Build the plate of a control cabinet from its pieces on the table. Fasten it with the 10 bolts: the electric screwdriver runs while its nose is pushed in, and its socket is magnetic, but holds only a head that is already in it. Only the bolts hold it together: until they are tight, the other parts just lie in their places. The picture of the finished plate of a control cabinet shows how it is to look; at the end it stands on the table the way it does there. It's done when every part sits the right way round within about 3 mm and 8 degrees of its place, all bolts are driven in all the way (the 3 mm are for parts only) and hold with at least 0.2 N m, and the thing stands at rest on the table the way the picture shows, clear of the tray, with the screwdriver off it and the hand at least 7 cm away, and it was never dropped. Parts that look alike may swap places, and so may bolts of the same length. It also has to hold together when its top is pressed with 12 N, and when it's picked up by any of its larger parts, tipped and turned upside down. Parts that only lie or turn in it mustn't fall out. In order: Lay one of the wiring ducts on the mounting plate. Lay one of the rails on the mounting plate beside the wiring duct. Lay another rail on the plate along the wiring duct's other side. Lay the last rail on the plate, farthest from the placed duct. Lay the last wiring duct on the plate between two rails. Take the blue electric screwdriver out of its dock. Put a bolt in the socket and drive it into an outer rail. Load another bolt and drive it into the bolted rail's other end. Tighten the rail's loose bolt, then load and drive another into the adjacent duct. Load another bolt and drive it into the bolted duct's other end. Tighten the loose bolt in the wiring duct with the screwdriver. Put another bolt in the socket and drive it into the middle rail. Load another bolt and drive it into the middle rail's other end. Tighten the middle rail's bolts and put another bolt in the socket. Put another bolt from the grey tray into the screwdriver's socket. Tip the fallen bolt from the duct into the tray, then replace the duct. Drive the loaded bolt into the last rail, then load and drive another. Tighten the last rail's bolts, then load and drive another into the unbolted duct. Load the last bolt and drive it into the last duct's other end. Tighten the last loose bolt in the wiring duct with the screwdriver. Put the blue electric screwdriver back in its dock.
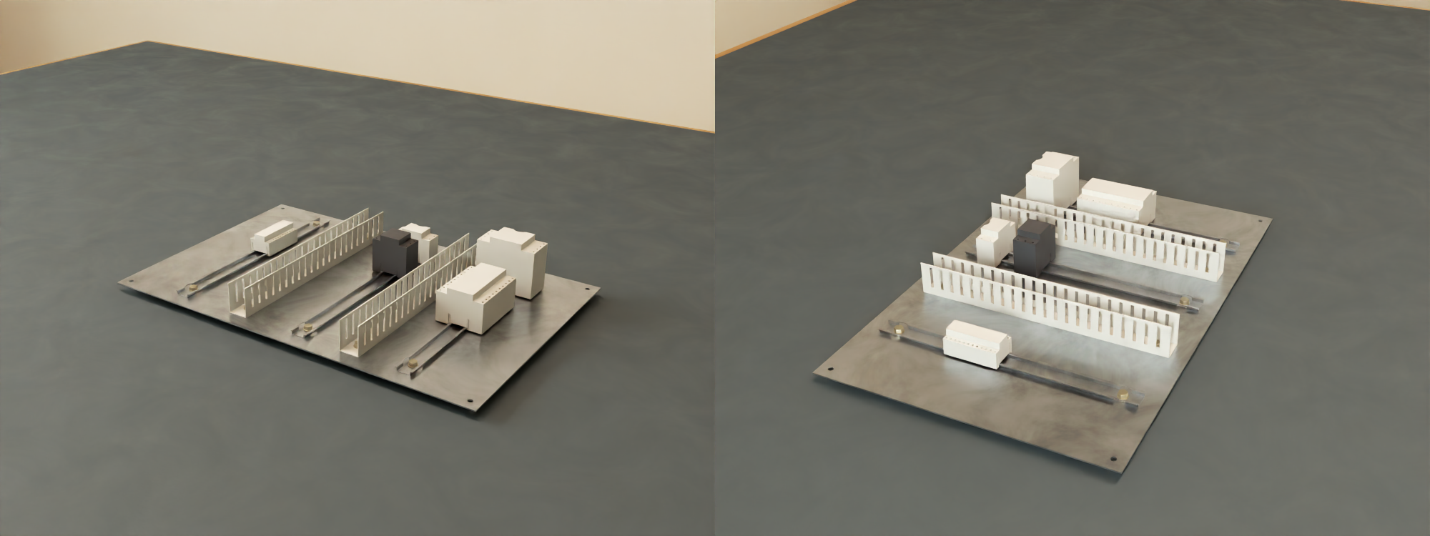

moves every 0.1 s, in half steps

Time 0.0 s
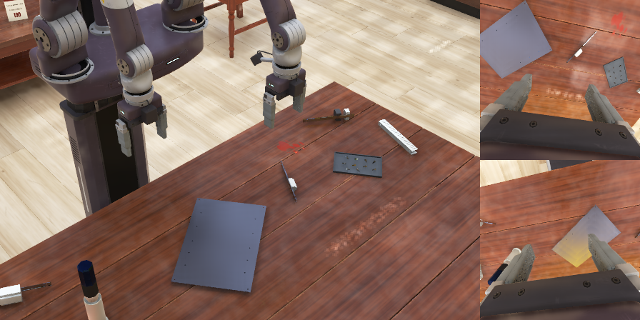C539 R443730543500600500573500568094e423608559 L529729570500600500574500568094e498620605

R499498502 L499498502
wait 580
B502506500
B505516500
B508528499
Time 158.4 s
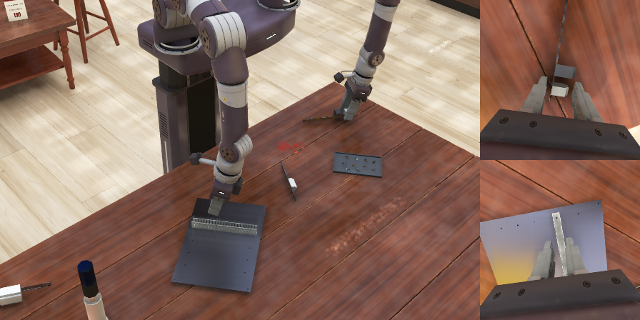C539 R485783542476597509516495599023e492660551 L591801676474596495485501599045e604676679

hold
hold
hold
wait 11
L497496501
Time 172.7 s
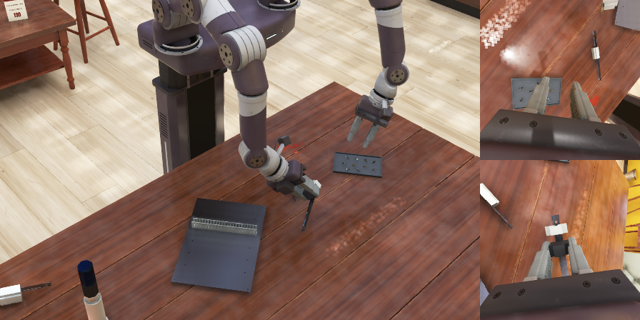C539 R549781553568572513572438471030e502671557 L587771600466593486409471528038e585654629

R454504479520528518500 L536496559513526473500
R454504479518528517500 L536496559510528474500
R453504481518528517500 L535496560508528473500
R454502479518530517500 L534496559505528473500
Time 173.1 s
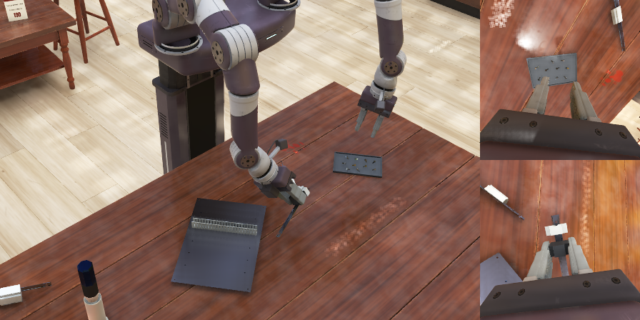C539 R540782549562578511571450451030e497668553 L594770610480598496411484542038e585649631

R455504478516530516500 L534496555503528474500
R455506478516530516500 L534496551501526478500
R454504479515532515500 L525496537501520482500
R454502479515532515500 L516496525500514488500
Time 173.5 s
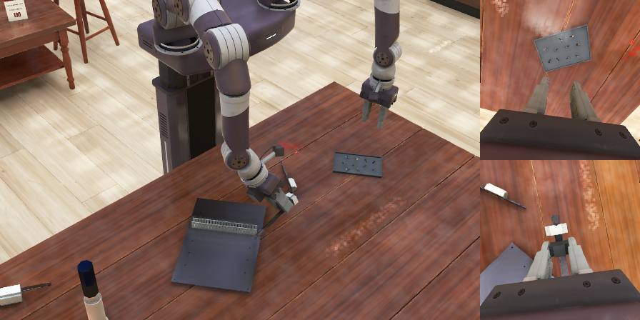C539 R531783544555583508562466430030e493666550 L601770621497600499419498558038e586646635

R454504479515532515500 L506498515
R455504478515532515500 L502498505
R455504478513532514500 L499498502501500498500
R456504476510532515500
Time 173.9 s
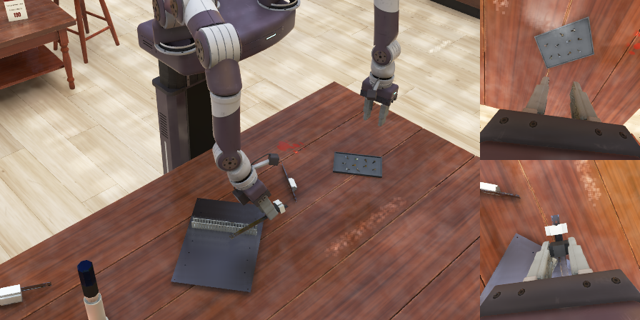C539 R520784539546588505544482412030e488665548 L602770623500600499421501562038e586645636

R455504478510534515500 L499498502
R457504479510534515500
R454504479509534512500
R454504479509534512500
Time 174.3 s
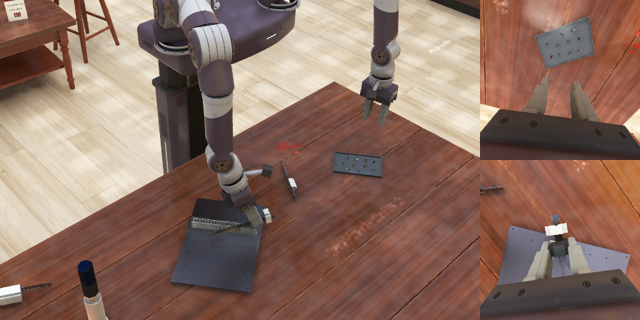C539 R512785534539592502525491404030e484664545 L602769623501600500421501562038e586645636

R454502479508536514500
R455502478507536513500
R458500477505534512500
R462502482503530511500
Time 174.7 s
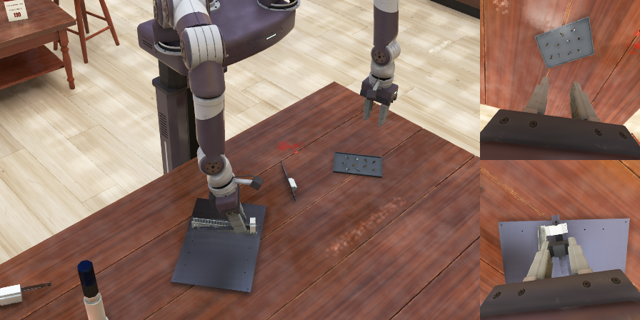C539 R502786529530595498497499400030e480663543 L602769623501600500421501562038e586645636

R471500486502522508500
R481500494502516505500
R490498497
hold
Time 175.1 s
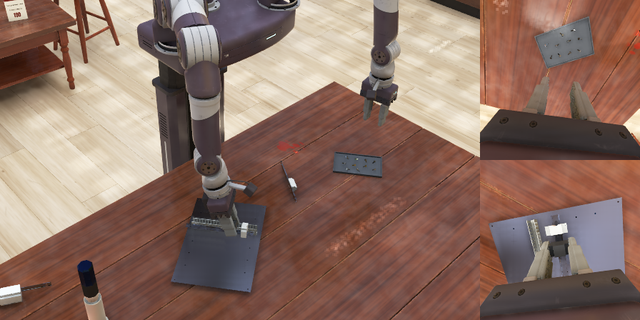C539 R497787527525597496484500401030e479663543 L602769623501600500421501562038e586645636

R499498502500500500500
hold
hold
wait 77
R500502504
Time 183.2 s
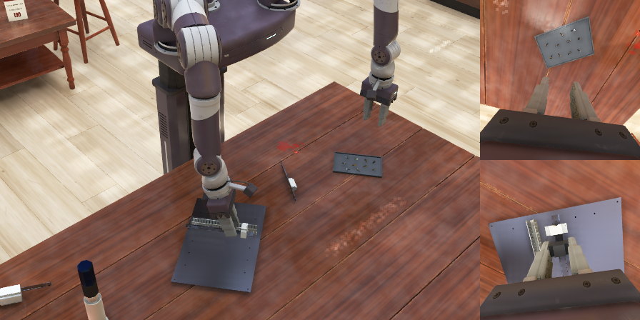C539 R497787526525597496484500401030e479663543 L602769623501600500421501562038e586645636

R500510504
R501522503500498500500
R502534501
R502542501
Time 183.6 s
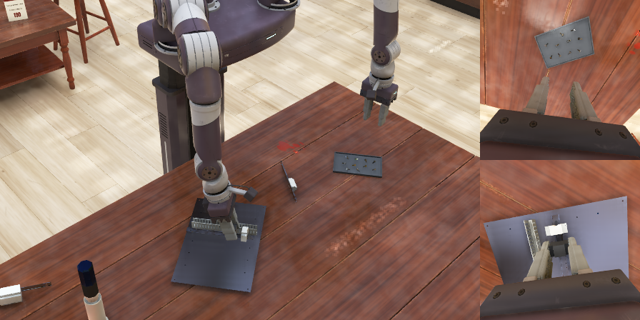C539 R497791527525597496485500401030e479667542 L602769623501600500421501562038e586645636

R499542502
R499534502
R499524502
R499514502
